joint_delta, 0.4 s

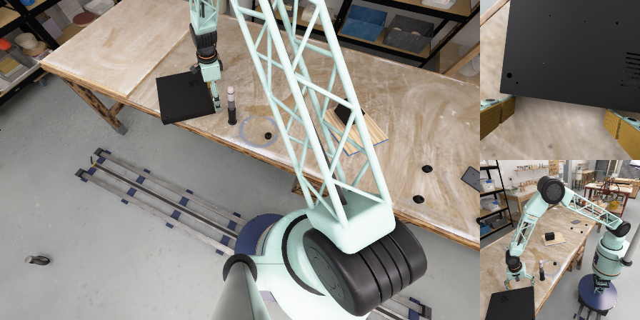R joints -25 56 95 0 29 -82, 788 347 16, 0 0 -100, 96 28 0, 160. Torso joints 156. Base. Head 0 65. Camera 41 210 803, 42 0 -91, -1 -100 0

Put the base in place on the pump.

R495501497500503503499 B500500500
